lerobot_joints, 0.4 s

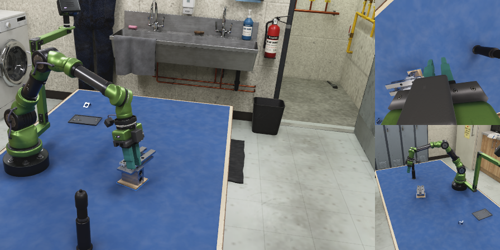R joints 22 30 1 76 -22 70 -18, 497 -203 202, 22 -12 -97, -37 -93 3, 20. Camera 770 -1210 832, -10 90 -42, 99 14 6
{"j1.pos": 21.9, "j2.pos": 29.6, "j3.pos": 0.8, "j4.pos": 76.3, "j5.pos": -22.3, "j6.pos": 70.2, "j7.pos": -17.8, "grip.pos": 22}

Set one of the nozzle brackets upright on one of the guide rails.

{"j1.pos": 16.9, "j2.pos": 32.6, "j3.pos": 7.0, "j4.pos": 75.2, "j5.pos": -22.9, "j6.pos": 70.7, "j7.pos": -28.5, "grip.pos": 22}
